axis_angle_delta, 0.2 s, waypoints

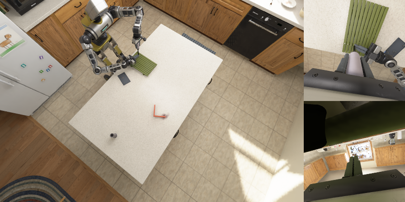R 457 58 95, 24 97 -10, -97 24 0, 1. L 462 68 246, -1 0 -100, -7 -100 0, 34. Base. Camera 1066 -690 1364, -13 27 -95, 85 53 4

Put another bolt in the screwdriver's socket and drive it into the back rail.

right position: 0.0 0.0 0.1; rotation: 0.88 -0.39 0.26 0.5; gripper: 0.0
left position: 0.0 0.1 -0.2; rotation: 0.04 -0.58 -0.81 0.6; gripper: 2.4
base: 0.0 0.0 0.0
